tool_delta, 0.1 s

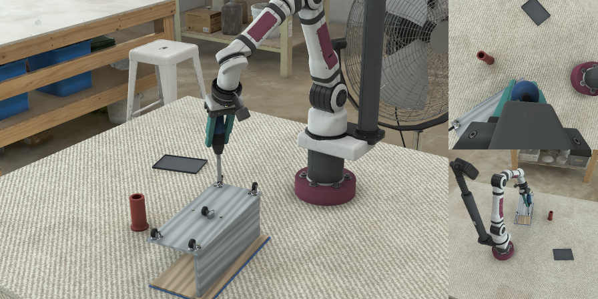R -38 640 1486, -17 92 34, 91 2 41, 33. Camera 887, -1 41 91, 100 3 0

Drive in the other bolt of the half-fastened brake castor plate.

R499501505500499500490
